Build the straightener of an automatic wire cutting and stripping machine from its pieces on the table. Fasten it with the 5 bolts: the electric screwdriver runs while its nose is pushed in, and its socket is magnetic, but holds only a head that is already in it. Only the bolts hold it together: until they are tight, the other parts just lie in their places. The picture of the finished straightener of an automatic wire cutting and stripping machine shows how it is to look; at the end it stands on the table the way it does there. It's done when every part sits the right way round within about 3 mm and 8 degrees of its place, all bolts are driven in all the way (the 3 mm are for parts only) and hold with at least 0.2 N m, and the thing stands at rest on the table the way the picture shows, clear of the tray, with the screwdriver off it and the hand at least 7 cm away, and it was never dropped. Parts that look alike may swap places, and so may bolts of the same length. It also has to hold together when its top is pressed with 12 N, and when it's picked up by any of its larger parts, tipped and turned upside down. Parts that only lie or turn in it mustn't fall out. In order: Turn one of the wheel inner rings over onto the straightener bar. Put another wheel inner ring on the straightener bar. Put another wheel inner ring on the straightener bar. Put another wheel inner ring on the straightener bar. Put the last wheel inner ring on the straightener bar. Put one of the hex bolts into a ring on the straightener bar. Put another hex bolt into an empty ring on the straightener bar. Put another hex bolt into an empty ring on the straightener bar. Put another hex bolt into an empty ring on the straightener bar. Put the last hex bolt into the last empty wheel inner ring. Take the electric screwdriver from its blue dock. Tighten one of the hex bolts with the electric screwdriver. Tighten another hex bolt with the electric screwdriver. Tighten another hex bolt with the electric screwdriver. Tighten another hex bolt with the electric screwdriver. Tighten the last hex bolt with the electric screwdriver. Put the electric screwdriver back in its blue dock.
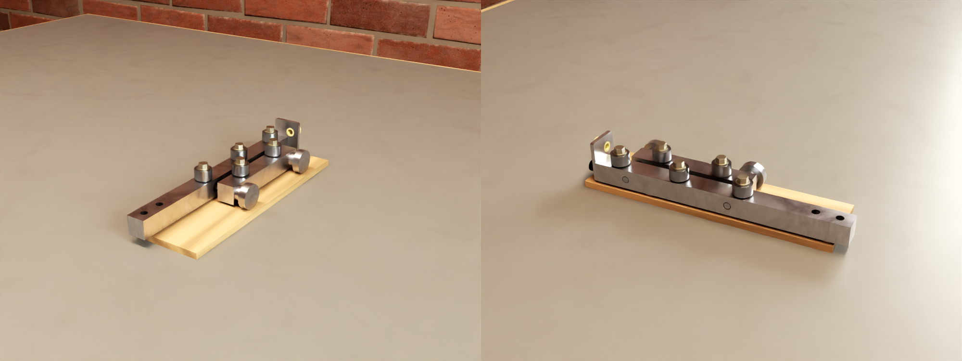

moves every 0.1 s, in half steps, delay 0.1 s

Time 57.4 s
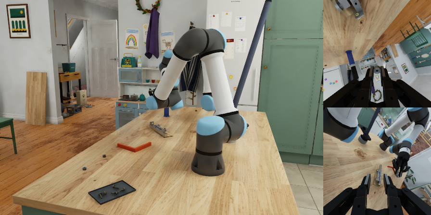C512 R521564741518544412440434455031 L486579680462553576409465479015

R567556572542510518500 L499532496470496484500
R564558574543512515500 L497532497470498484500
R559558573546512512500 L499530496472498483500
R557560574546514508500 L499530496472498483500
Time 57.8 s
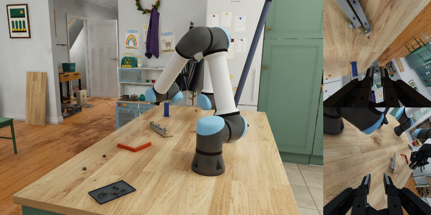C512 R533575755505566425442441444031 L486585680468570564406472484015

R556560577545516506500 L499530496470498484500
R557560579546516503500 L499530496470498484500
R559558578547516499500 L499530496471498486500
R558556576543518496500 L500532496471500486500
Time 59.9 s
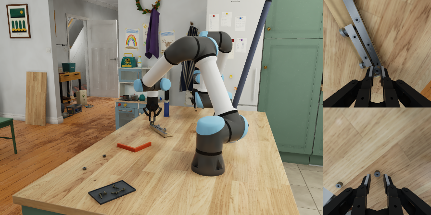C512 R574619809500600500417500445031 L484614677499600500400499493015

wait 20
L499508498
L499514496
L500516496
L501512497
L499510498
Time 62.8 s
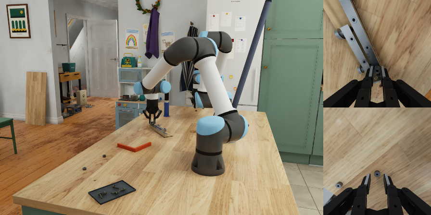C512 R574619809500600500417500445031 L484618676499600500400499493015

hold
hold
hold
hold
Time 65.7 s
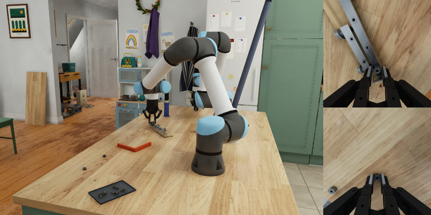C512 R574625810500600500417500445015 L484618676499600500400499493023

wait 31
R500498500
R494486491
R489470483
R481450469
R474440456500498500500
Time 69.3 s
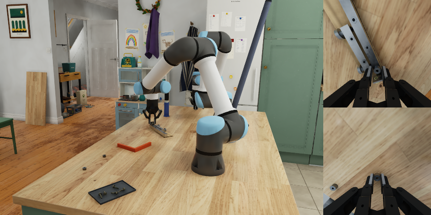C512 R572621808500600500417500445015 L484618676499600500400499493023

R463440439500496500500
R455448425498496501500
R452460416498494501500 L499482498
R448474411498494501500 L499460496
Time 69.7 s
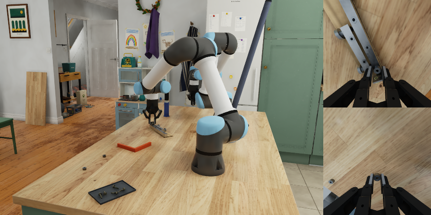C512 R563608792500600502419501442015 L484617676499600500400499493023

R444486408497494499500 L488448475
R444494408498492501500 L475450448500500500508
R445500410496492501500 L464464424
R446502407496492501500 L458478409
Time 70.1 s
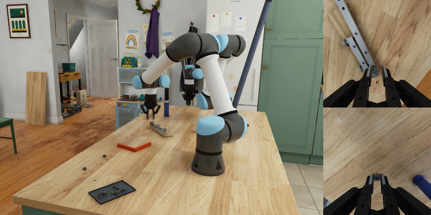C512 R551606772500600501422501438015 L480607666499600500400499494030

R446500407498492501500 L455492402
R445500405499492503500 L454498400
R446500407498492501500 L457502401497500499500
R446500407498492501500 L456502399
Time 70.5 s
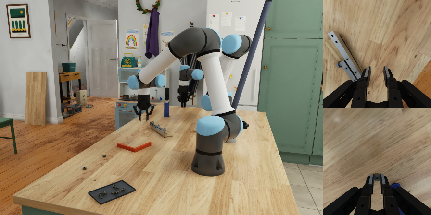C512 R541606755500600501425501434015 L471606647500600500400500494030

R446500407498492501500 L456500399
R444500408497492503500 L455500397
R444500408497492503500 L455500397
R446500407498492501500 L456502399
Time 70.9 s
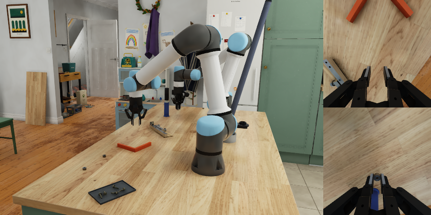C512 R528606732500600501429501429015 L460606622500600500400500494031

R446502407498492501500 L455500402
R445502405496492501500 L454500400
R446502407496492501500 L456500399
R446502407498492501500 L457500397
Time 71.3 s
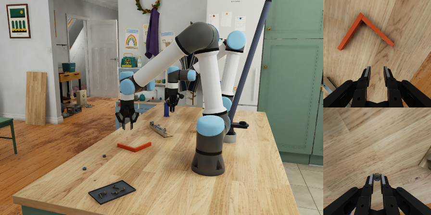C512 R518606715500600501433501426015 L452606603500600500400500494031

R444504406498492501500 L455502397
R444508406498492501500 L454506400
R448512411496494501500 L454514404
R449514415497496503500 L457522407
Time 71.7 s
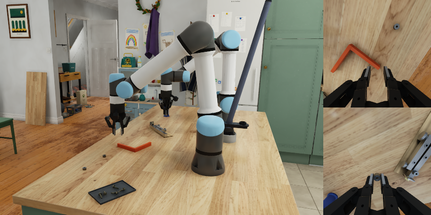C512 R505607693500600501438501422015 L441607578500600500400500494031

R454518421499496503500 L461530418
R460520432498496501500 L468532431
R467520444498496501500 L474534444498502501500
R473518455 L481532456
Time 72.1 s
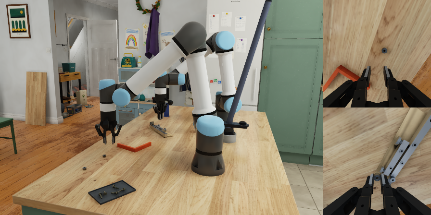C512 R497610679500600501440501420015 L435613564501600500400501494031

R478518466 L485530467
R483514474 L488522475
R492508484 L493512488
L498504494
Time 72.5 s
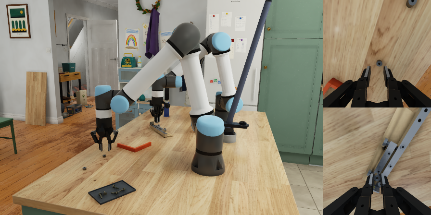C512 R493614672499600501440500420015 L432619557501600500400500494031

hold
L500500500
hold
hold
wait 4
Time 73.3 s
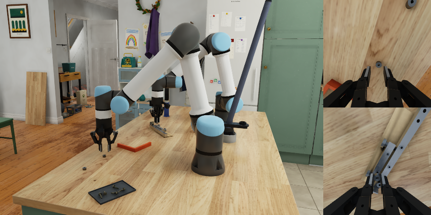C512 R493614672499600500440500420015 L432619557500600499400500494031

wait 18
R498504501
R498512501
R500516500
R499516498
R499512498
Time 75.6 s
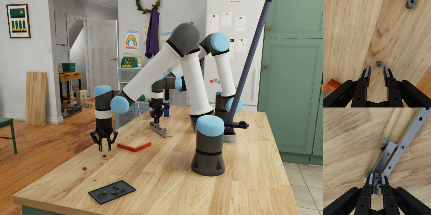C512 R492616672499600500440500420015 L432619557500600499400500494031

R500510500
R500506500
R500504500500500500514
R500502500500500500507
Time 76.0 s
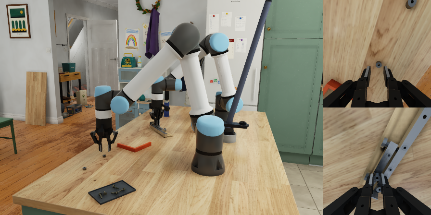C512 R492618672499600500440500420015 L432619557500600499400500494031

hold
hold
hold
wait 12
L498506501
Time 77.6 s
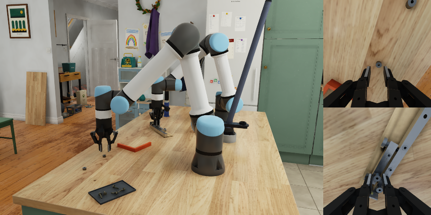C512 R492618672499600500440500420022 L432619557500600499400500494031

L497516499
L497522499500498500500
L497522499
L496516500
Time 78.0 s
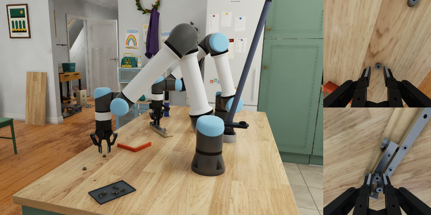C512 R492618672499600501440500420022 L431622557500600499400500494031

L497512499
L499508498
L500504500500500500470
hold
